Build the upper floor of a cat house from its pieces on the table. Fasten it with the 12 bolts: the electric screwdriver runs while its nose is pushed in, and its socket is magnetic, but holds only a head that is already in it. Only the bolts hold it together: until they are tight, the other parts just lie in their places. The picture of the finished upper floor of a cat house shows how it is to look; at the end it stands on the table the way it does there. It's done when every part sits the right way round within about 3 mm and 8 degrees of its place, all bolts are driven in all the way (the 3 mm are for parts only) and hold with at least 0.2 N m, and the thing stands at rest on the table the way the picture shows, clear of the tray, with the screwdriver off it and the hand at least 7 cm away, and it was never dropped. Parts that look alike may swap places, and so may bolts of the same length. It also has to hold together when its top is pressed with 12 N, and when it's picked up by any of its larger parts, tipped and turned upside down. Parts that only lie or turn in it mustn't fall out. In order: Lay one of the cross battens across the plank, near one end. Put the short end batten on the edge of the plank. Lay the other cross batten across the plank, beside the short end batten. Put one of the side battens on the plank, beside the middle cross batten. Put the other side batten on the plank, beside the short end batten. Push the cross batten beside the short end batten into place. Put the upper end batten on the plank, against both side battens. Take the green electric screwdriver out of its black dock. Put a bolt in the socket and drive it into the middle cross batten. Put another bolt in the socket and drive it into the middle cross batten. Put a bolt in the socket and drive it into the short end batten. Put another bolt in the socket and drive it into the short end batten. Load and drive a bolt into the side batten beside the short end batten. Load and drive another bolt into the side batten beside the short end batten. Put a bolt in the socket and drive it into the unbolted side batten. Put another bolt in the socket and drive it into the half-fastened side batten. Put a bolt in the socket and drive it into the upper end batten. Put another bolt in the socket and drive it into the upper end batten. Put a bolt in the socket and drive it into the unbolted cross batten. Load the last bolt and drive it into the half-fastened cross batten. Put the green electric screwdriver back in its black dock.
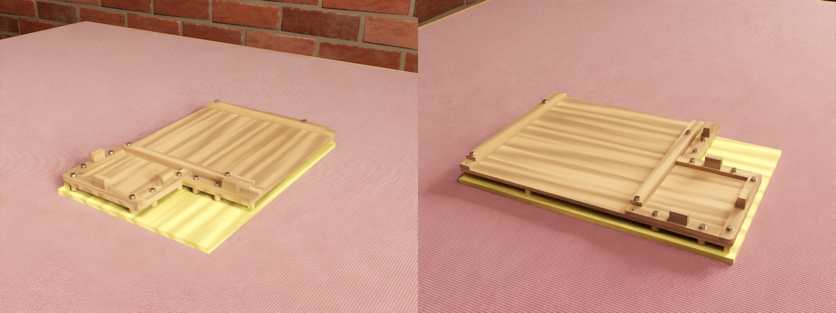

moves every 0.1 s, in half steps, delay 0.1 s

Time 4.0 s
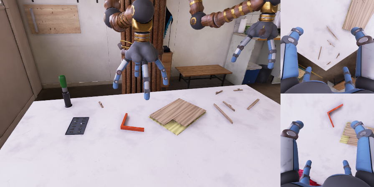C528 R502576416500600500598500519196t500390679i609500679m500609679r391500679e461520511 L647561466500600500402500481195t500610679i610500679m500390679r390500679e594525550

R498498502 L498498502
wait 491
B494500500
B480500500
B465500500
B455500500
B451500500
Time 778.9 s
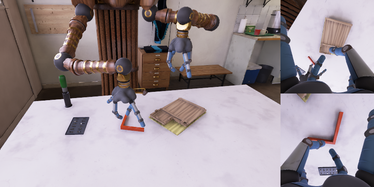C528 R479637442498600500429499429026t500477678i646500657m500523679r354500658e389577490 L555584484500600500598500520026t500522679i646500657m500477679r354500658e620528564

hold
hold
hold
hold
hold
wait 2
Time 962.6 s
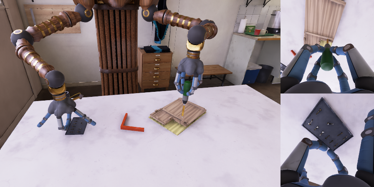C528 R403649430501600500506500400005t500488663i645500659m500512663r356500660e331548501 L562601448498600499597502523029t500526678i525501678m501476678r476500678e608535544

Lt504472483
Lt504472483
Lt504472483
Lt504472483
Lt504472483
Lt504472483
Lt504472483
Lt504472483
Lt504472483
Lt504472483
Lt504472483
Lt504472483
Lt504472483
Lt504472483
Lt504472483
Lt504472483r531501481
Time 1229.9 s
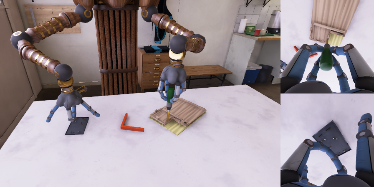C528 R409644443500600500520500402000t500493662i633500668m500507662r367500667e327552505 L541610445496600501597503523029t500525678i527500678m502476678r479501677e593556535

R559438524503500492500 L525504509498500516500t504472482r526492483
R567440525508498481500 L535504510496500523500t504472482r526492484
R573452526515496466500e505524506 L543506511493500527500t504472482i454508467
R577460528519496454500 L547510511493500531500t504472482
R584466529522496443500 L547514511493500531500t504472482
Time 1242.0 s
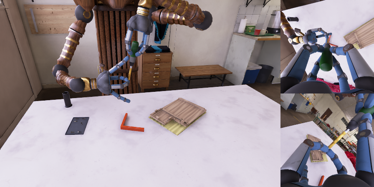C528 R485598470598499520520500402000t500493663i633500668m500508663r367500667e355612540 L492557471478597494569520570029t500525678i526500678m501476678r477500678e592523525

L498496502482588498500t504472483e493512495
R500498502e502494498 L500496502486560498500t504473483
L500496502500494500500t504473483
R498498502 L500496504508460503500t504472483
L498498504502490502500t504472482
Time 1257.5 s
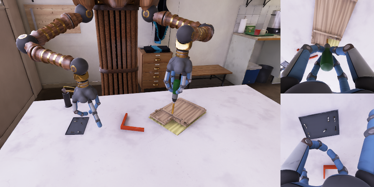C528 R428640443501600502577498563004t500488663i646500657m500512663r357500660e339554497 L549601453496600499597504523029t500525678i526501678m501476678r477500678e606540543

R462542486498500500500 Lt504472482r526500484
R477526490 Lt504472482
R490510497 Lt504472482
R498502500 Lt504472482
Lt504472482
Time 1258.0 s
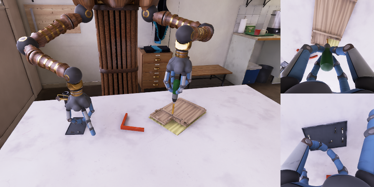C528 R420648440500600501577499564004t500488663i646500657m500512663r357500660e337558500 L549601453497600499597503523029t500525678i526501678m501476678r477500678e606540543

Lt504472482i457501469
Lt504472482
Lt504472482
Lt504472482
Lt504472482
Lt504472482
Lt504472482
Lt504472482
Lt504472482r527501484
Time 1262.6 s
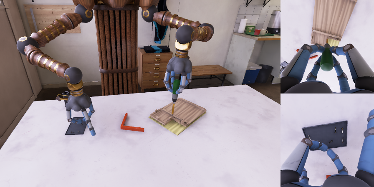C528 R421648440500600501577499564004t500488663i646500657m500512663r357500660e337558500 L549601453497600499597503523029t500525678i526501678m501476678r477500678e606540543

Lt504472483
Lt504472483
Lt504472483
Lt504472483
Lt504472483
Lt504472483
Lt504472483
Lt504472483
Lt504472483
Lt504472483
Lt504472482r527500483
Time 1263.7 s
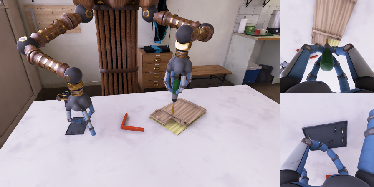C528 R421648440500600501577499564004t500488663i646500657m500512663r357500660e337558500 L549601453497600499597503523029t500525678i526501678m501476678r477500678e606540543

Lt504472482
Lt504472483
Lt504472483
Lt504472483
Lt504472483
Lt504472482
Lt504472482
Lt504472483
Lt504472483
Lt504472482
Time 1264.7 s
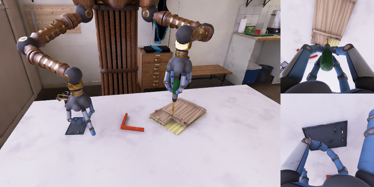C528 R421648440500600501577499564004t500488663i646500657m500512663r357500660e337558500 L549601453497600499597503523029t500525678i526501678m501476678r477500678e606540543

Lt504472482
Lt504472482
Lt504472482
Lt504472482
Lt504472482r527501483
Lt504472482
Lt504472482
Lt504472482
Lt504472482
Lt504472482
Lt504472482
Lt504472482
Lt504472482
Lt504472482
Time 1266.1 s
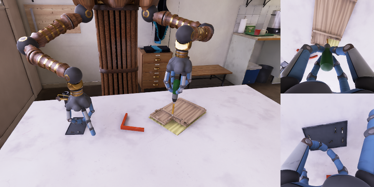C528 R421648440500600501577499564004t500488663i646500657m500512663r357500660e337558500 L549601453497600499597503523029t500525678i526501678m501476678r477500678e606540543

Lt504472482
Lt504472482
Lt504472483
Lt504472482
Lt504472482
Lt504472482
Lt504472482
Lt504472482
Lt504472482
Lt504472482
Lt504472482
Lt504472482
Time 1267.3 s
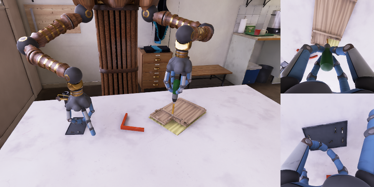C528 R421648440500600501577499564004t500488663i646500657m500512663r357500660e337558500 L549601453497600499597503523029t500525678i526501678m501476678r477500678e606540543

Lt504472482
Lt504472482
Lt504472482
Lt504472482
Lt504472482i457500470
Lt504472482
Lt504472482
Lt504472483
Lt504472483
Lt504472483
Lt504472483
Lt504472483
Lt504472483
Lt504472483
Lt504472483
Lt504472482
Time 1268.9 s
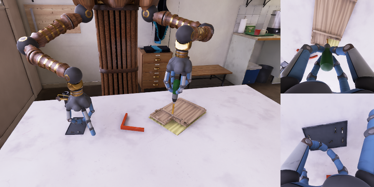C528 R421648440500600501577499564004t500488663i646500657m500512663r357500660e337558500 L549601453497600499597503523029t500525678i526500678m501476678r477500678e606540543

Lt504472482
Lt504472482i457501470
Lt504472482r527500483
Lt504472482
Lt504472482
Lt504472482
Lt504472482
Lt504472482
Lt504472482
Lt504472482
Lt504472482
Lt504472482
Lt504472482
Lt504472482
Lt504472482
Lt504472483
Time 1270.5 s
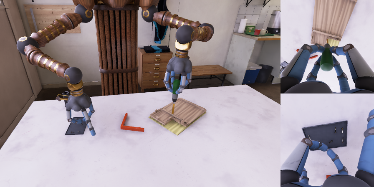C528 R421648440500600501577499564004t500488663i646500657m500512663r357500660e337558500 L549601453497600499597503523029t500525678i526501678m501476678r477500678e606540543

Lt504472483
Lt504472482
Lt504472482
Lt504472482
Lt504472483
Lt504472483
Lt504472482
L500498504t504472482
L502500504t504472483
L502504504t504472483
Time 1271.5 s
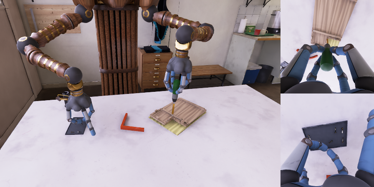C528 R421648440500600501577499564004t500488663i646500657m500512663r357500660e337558500 L549602453497600499597503523029t500525678i526501678m501476678r477500678e606540543

L500506504t504472483
L500506502t504472482m502539471
L500506502t504472482i457500470
L500506502t504472483i458500471e498500496
L500504502t504472483
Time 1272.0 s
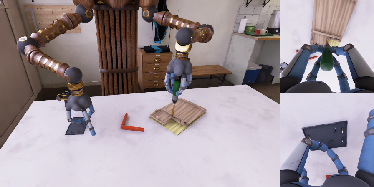C528 R421648440500600501577499564004t500488663i646500657m500512663r357500660e337558500 L550604453497600499597503522029t500525678i526501678m501476678r477500678e606542543

L500502502t504472483
Lt504472483i457500470r527501483
Lt504472482
Lt504472483
Lt504472483i458500471m502539472
Lt504472483
Lt504472482
Lt504472482i457500470
Lt504472482
Lt504472483
Lt504472483i458500471
Lt504472483
Lt504472482
Lt504472482i457500470
Lt504472482
Lt504472483
Lt504472483i458500471
Lt504472483
Lt504472482
Lt504472482i457500470
Lt504472482
Lt504472483
Lt504472483i458500471
Lt504472483
Lt504472482
Lt504472482i457500470
Lt504472482
Lt504472483r528501483
Lt504472483i458500471
Lt504472482
Lt504472482
Lt504472482i457500470
Lt504472482
Lt504472482i458500471
Lt504472482
Lt504472483m501539472
Lt504472482
Lt504472482i457500470
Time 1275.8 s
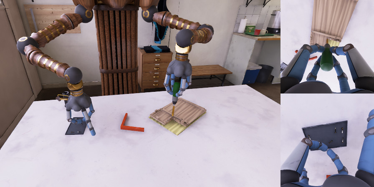C528 R421648440500600501577499564004t500488663i646500657m500512663r357500660e337558500 L550605453497600499597503523029t500525678i526501678m501476678r477500678e606542543

Lt504472482
Lt504472482
Lt504472482
Lt504472482m502539472
Lt504472482
Lt504472482
Lt504472482
Lt504472482
Lt504472482
Lt504472482
Lt504472482
Lt504472482
Lt504472482
Lt504472482
Lt504472482
Lt504472482
Lt504472482
Lt504472482
Lt504472482
Lt504472482
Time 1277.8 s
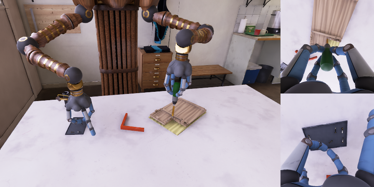C528 R421648440500600501577499564004t500488663i646500657m500512663r357500660e337558500 L550605453497600499597503523029t500525678i526500678m501476678r477500678e606542543

Lt504472482
Lt504472482
Lt504472482
Lt504472482
Lt504472482
Lt504472482
Lt504472482
Lt504472482
Lt504472482
Lt504472482r528500482
Lt504472482
Lt504472483i458500471r528500483
Lt504472482
Lt504472482
Lt504472482i457500470
Lt504472482
Lt504472483i458500471
Lt504472482
Lt504472482
Lt504472482i457500470
Lt504472482
Lt504472483i458500471
Lt504472482
Lt504472482
Lt504472482i457500470
Lt504472482
Lt504472483i458500471
Lt504472482
Lt504472482
Lt504472482i457500470
Lt504472482
Lt504472483i458500471
Lt504472482
Lt504472482
Lt504472482i457500470
Lt504472482
Lt504472483i458500471
Lt504472482
Lt504472482
Lt504472482
Lt504472482
Lt504472482
Lt504472482
Lt504472482
Lt504472482
Lt504472482
Lt504472482
L500500502t504472482
L500504502t504472482
L500508502t504472482
L500508502t504472482
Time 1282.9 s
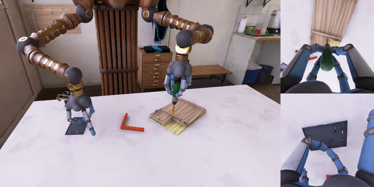C528 R421648440500600501577499564004t500488663i646500657m500512663r357500660e337558500 L550606453497600499597503522029t500525678i526501678m501476678r477500678e606542543

L500508502t504472482
L500508504t504472482
Lt504472482
L500506502t504472482
Lt504472482
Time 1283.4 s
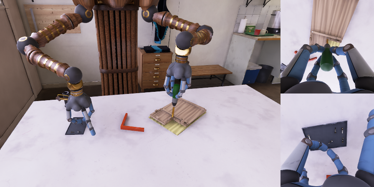C528 R420648440500600500577499563004t500488663i646500657m500512663r357500660e337558500 L550608453497600499597503523029t500525678i526501678m501476678r477500678e605543544

Lt504472482r528501482
L500506502t504472482
Lt504472482
Lt504472483
Lt504472483
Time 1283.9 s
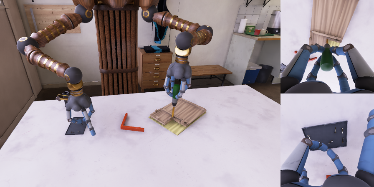C528 R420648440500600501577499564004t500488663i646500657m500512663r357500660e337558500 L550608453497600499597503523029t500525678i526501678m501476678r477500678e605544544

Lt504472483
Lt504472483
Lt504472483e464602504
L500506504t504472483
R498502504 Lt504472483
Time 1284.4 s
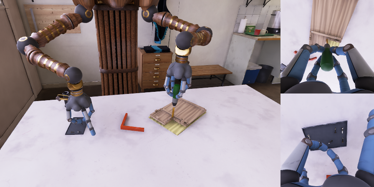C528 R420648440500600501577499564004t500488663i646500657m500512663r357500660e337558500 L550608453497600499597503522029t500525678i526501678m501476678r477500678e603550544

R495506509 Lt504472483
R493510511 L498504502t504472482
R491514513 Lt504472482
R493518511 L500506502t504472482
R497516506 L500508502t504472483m501538473
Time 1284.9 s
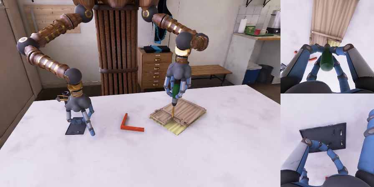C528 R419651442500600501577499563004t500488663i646500657m500512663r357500660e336559501 L550609453497600499597503523029t500525678i526501678m501476678r477500678e601556544

R498512502 Lt504472483
R500508500 Lt504472483
R500506500 Lt504472482
R500504500 L500508502t504472482
R502502502 Lt504472482
